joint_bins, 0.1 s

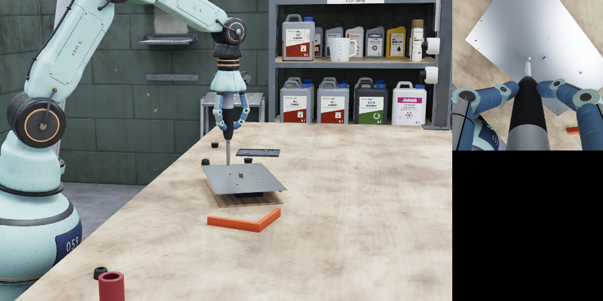R joints -40 16 94 -7 63 98, 370 306 944, -1 -1 -100, 57 -82 0, 24, tips 0 -19 146, 17 10 145, -18 10 146. Torso joints 155. Base. Camera 685 -1395 1244, -18 96 -21, 98 18 -1

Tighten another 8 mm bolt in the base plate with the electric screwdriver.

129 130 128 129 126 127 16 128 128 128 128 128 128 128 128 128 128 128 128 128
